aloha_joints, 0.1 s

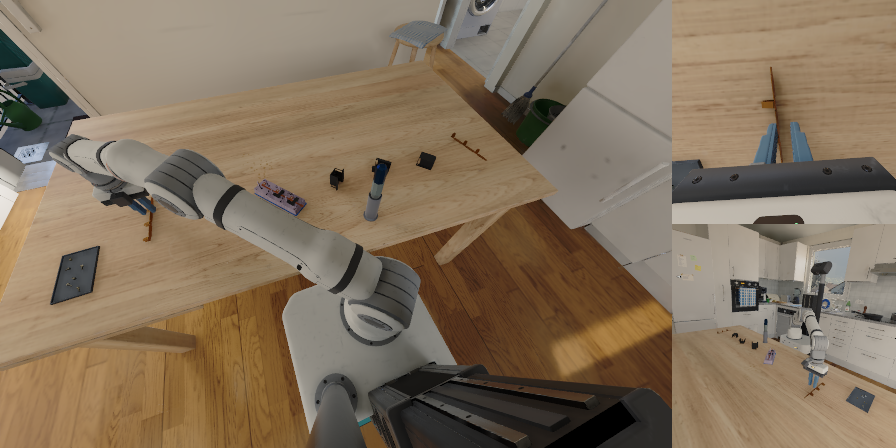R joints -46 65 41 0 74 47, 577 537 800, 0 0 -100, -1 -100 0, 17. Torso joints 382. Base. Camera -13 127 1397, 48 -18 -86, -35 -94 0
[-0.804, 1.134, 0.712, 0.003, 1.297, 0.818, 0.15, 0.382, 0.000, 0.000, 0.000]

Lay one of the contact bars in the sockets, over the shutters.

[-0.812, 1.171, 0.668, 0.004, 1.303, 0.825, 0.15, 0.382, 0.000, 0.000, 0.000]
